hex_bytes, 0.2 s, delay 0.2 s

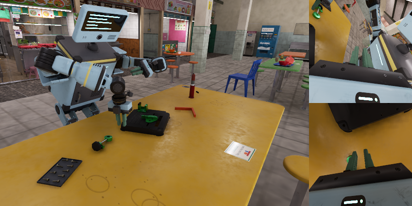R -157 444 884, 4 99 9, 95 -1 -31, 21. L -131 249 1224, -81 18 -55, -50 -70 51, 13. Base. Camera 529, 1 35 94, 100 -3 0

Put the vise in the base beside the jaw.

64971E7FC7F37D7832CBE800800800800800800E23800800800
